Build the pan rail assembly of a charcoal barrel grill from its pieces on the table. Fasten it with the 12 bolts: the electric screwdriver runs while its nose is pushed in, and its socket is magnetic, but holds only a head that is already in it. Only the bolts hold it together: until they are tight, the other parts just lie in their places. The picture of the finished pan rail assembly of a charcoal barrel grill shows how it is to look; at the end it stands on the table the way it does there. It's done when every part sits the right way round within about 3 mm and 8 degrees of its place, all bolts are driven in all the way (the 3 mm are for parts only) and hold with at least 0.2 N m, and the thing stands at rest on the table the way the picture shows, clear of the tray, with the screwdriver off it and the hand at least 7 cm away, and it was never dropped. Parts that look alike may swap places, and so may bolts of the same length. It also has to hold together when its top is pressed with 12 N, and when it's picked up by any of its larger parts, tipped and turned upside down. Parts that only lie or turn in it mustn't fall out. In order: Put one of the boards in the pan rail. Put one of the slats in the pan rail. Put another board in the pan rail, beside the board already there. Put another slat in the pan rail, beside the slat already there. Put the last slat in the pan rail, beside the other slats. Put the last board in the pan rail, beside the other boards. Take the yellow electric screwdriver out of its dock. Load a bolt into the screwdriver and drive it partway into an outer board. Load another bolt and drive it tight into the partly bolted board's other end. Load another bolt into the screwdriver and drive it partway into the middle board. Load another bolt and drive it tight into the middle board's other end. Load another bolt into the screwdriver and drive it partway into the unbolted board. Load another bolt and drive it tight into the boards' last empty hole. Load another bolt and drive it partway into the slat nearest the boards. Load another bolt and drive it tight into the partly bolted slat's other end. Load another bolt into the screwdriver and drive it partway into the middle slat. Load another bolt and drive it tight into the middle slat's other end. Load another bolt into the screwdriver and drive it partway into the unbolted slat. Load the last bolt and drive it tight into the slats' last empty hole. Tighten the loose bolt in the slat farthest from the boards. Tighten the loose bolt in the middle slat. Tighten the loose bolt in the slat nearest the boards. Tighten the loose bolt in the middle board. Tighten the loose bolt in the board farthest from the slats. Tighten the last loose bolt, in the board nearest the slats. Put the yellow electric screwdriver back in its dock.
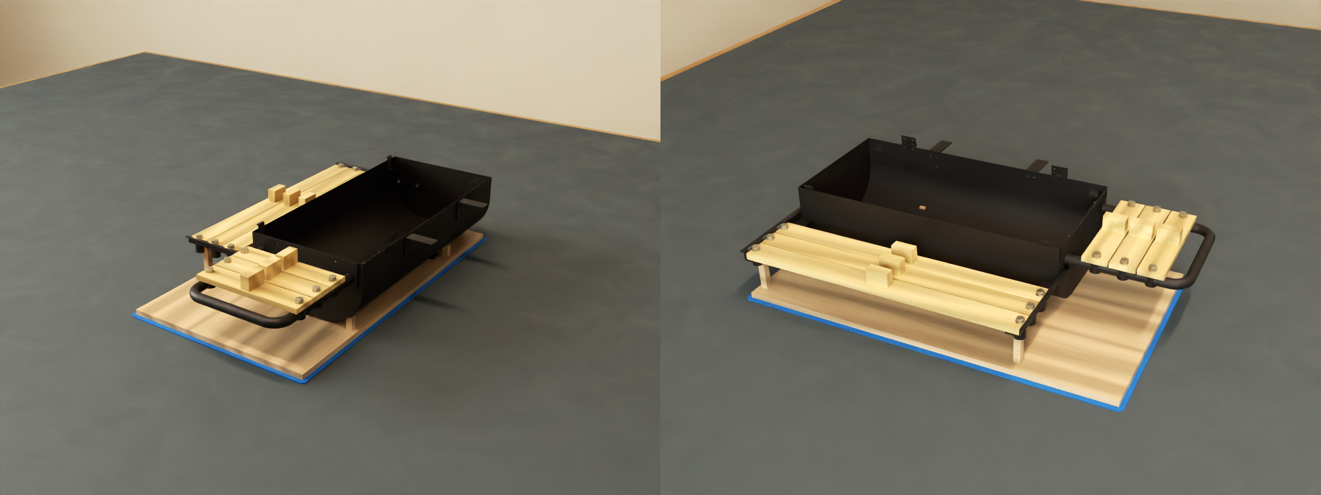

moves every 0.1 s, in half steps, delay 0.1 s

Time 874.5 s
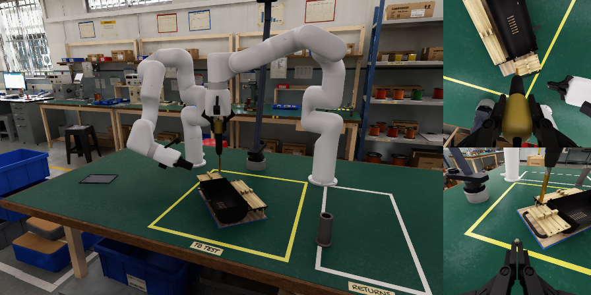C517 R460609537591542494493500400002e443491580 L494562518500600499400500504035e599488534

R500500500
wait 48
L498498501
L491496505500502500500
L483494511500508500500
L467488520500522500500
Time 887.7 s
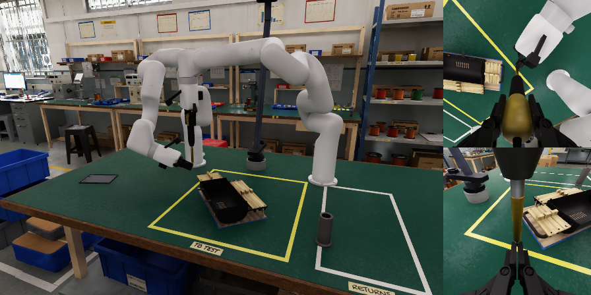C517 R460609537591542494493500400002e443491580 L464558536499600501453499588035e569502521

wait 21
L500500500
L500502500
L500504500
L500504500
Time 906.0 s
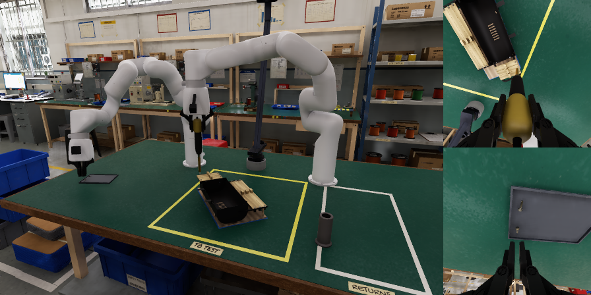C517 R334617541501597474600500504007e420502574 L473559513500600500400500504035e580496521

hold
hold
hold
hold
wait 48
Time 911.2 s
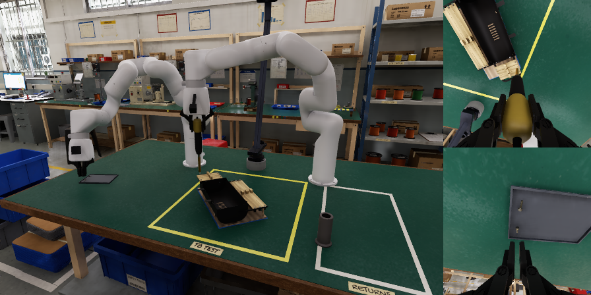C517 R334617541501597474600500504007e420502574 L473559513500600500400500504035e580496521

hold
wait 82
R500502500
R500510500500502500500 L500504500
R500518500 L497510499
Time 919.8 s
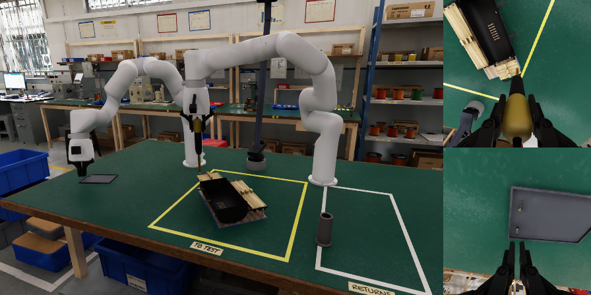C517 R334618541501597474600500503007e420503573 L473559513500600500400500504035e580496521

R503524501500504500500 L499514498
R501522502500504500500 L499514498
R503518501 L500510500
R500512500500502500500 L498506501
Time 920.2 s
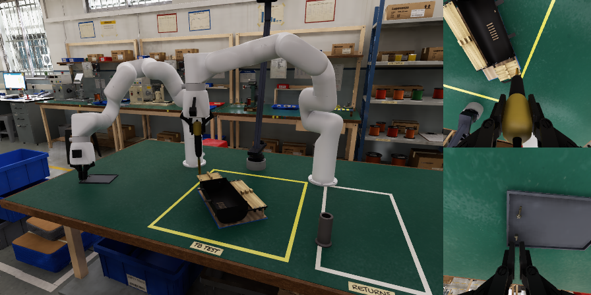C517 R334622541500597474600500501007e419504572 L473563513500600500400500504035e580496521

hold
R500504500
hold
L500498500
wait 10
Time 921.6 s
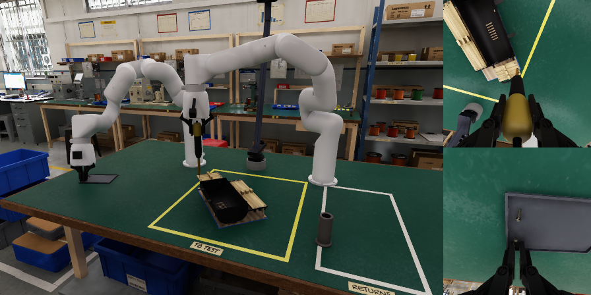C517 R334623541500597474600500501007e418504572 L473563513500600500400500504035e579496521

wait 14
L500500500
L500504500
L502508499
L502508499
hold
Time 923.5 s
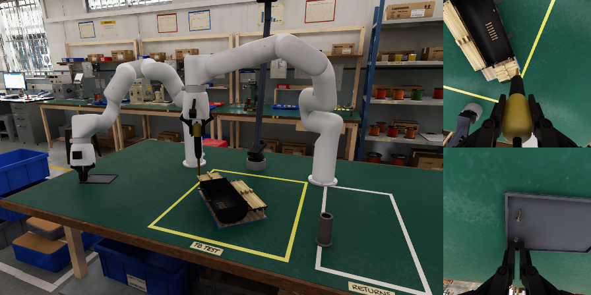C517 R334623541500597474600500501007e418504572 L473564513499600500400500504035e580496521

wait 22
L502504499
L502500499
L500494500
L503494501
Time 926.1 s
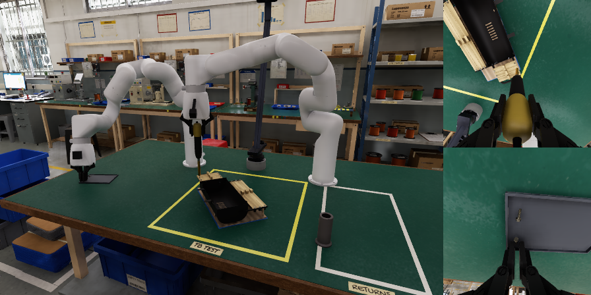C517 R334623541500597474600500501007e418504572 L473564513500600500400500504035e580496521

hold
hold
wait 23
L498498501
hold
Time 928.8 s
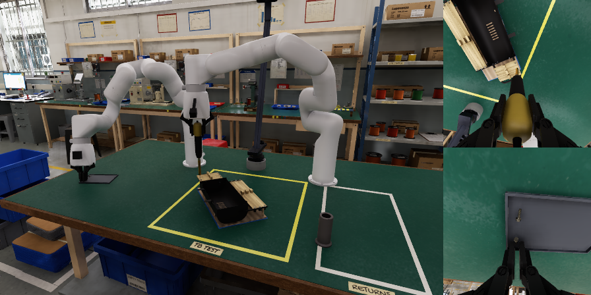C517 R334623541500597474600500501007e418504572 L473563513500600500400500504035e580496521

hold
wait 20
L500500500
L500504500
L502506499
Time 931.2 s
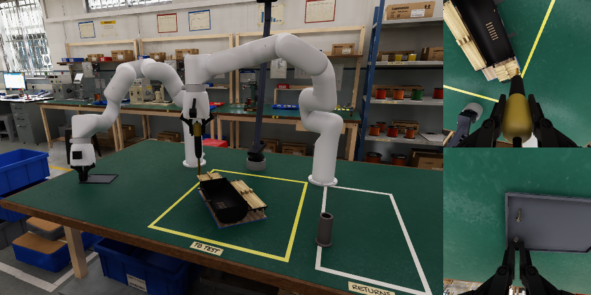C517 R334623541500597474600500501007e418504572 L473564513500600500400500504035e580496521

L501506497
L501508497
hold
hold
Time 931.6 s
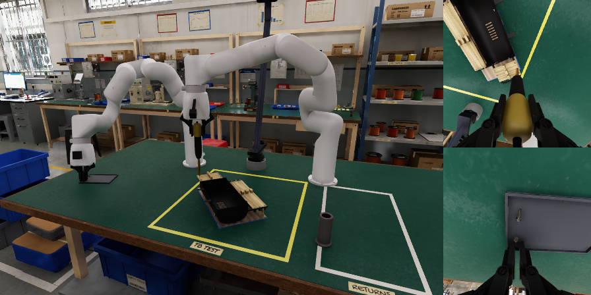C517 R334623541500597474600500501007e418504572 L473564513500600500400500504035e580496521

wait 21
L500498500
L500488500
L502482499
L499476498
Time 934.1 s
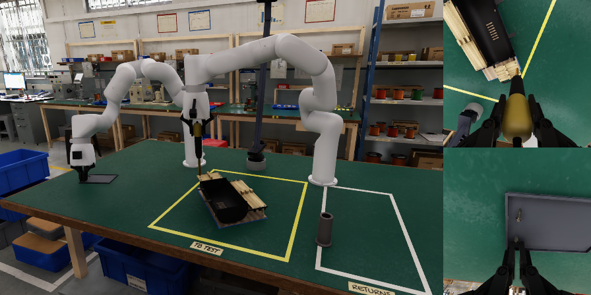C517 R334623541500597474600500501007e418504572 L473562513500600500400500504035e580496521

L499482498
L500492500
hold
hold
hold
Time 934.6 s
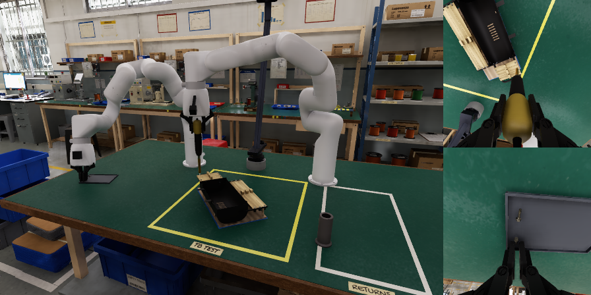C517 R334623541500597474600500501007e418504572 L473560513500600500400500504035e580496521

hold
hold
hold
hold
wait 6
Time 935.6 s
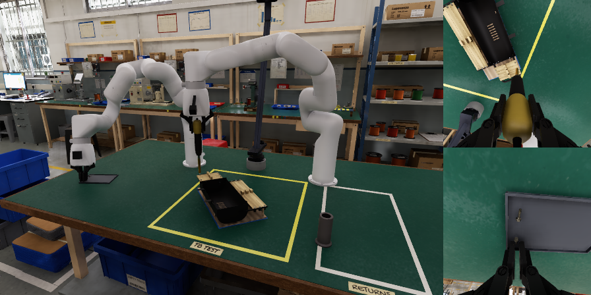C517 R334623541500597474600500501007e418504572 L473560513500600500400500504035e580496521

hold
hold
hold
hold
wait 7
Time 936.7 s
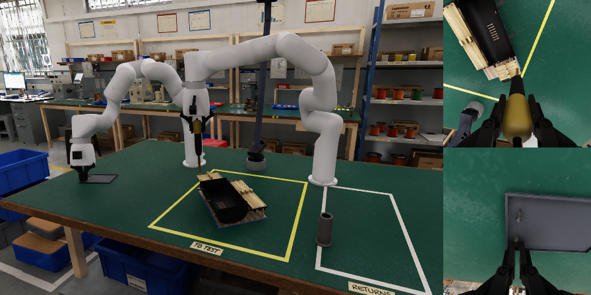C517 R334623541500597474600500501007e418504572 L473560513500600500400500504035e580496521

hold
hold
hold
hold
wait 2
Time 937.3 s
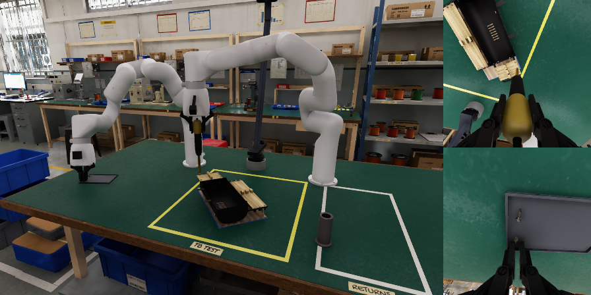C517 R334623541500597474600500501007e418504572 L473560513500600500400500504035e580496521

hold
hold
hold
hold
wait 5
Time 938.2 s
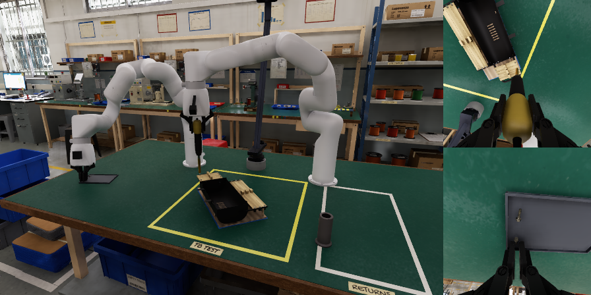C517 R334623541500597474600500501007e418504572 L473560513500600500400500504035e580496521

hold
hold
hold
hold
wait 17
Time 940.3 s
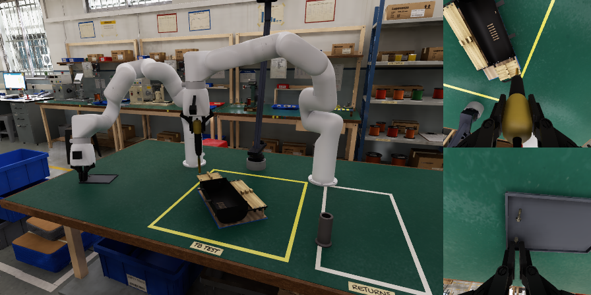C517 R334623541500597474600500501007e418504572 L473560513500600500400500504035e580496521

hold
hold
hold
hold
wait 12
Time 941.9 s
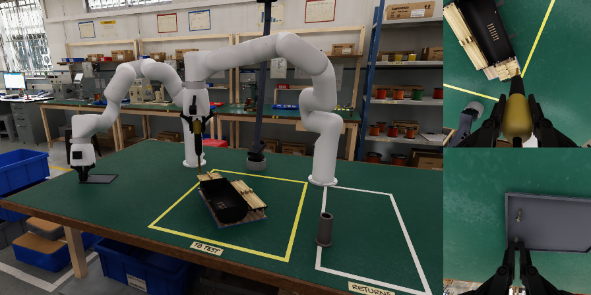C517 R334623541500597474600500501007e418504572 L473560513500600500400500504035e580496521

hold
hold
hold
hold
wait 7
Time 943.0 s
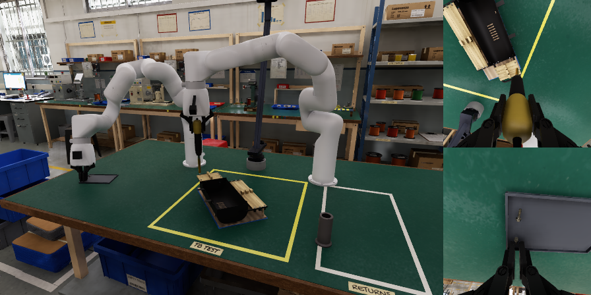C517 R334623541500597474600500501007e418504572 L473560513500600500400500504035e580496521

hold
hold
hold
hold
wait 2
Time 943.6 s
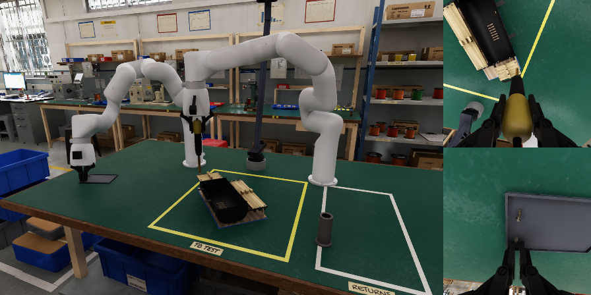C517 R334623541500597474600500501007e418504572 L473560513500600500400500504035e580496521

hold
hold
hold
hold
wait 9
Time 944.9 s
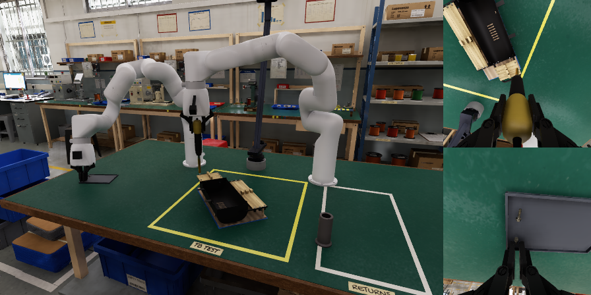C517 R334623541500597474600500501007e418504572 L473560513500600500400500504035e580496521

hold
hold
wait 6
L500502500
L500506500
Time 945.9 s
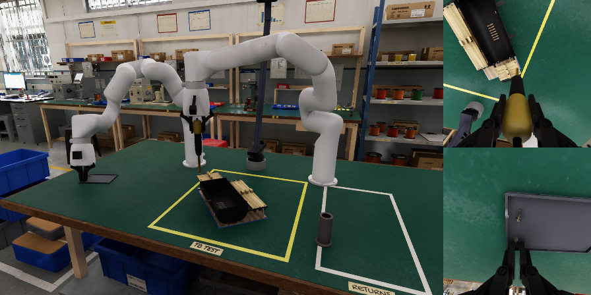C517 R334623541500597474600500501007e418504572 L473561513500600500400500504035e580496521

L500510500
L499510498
L499506498
L500504500
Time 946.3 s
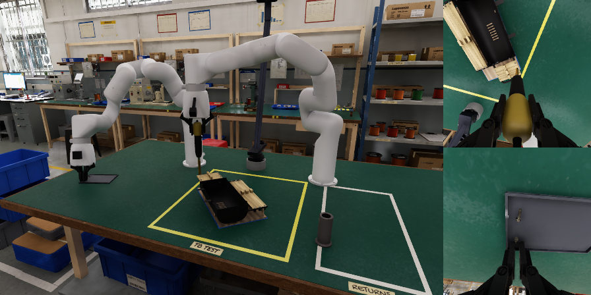C517 R334623541500597474600500501007e418504572 L473563513500600500400500504035e580496521

hold
hold
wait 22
L500502500
L500506500
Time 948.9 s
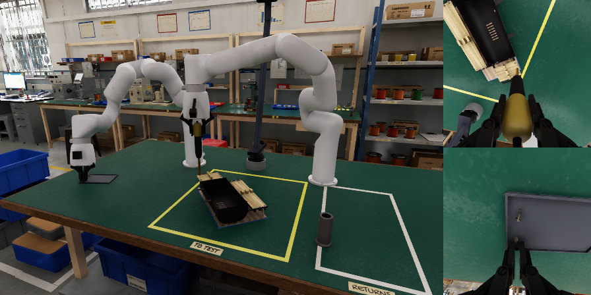C517 R334623541500597474600500501007e418504572 L473563513500600500400500504035e580496521

L500508500
hold
L500500500
hold
